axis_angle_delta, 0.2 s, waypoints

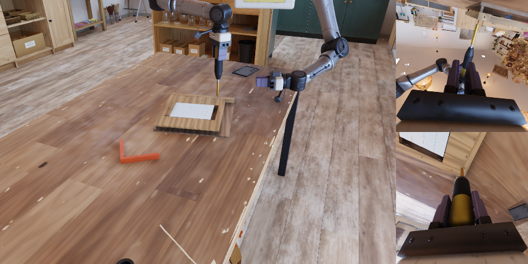R 471 -197 231, 1 0 -100, -85 -53 -1, 36. L 429 -15 105, 0 -100 -6, 100 0 0, 13. Base. Camera 1817 -129 650, -85 -10 -51, -12 99 0

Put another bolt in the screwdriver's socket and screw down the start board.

right position: -0.2 -0.2 0.0; gripper: 0.0
left position: 0.1 0.0 0.1; rotation: 0.98 0.02 -0.19 0.4
base: -0.1 0.0 0.0
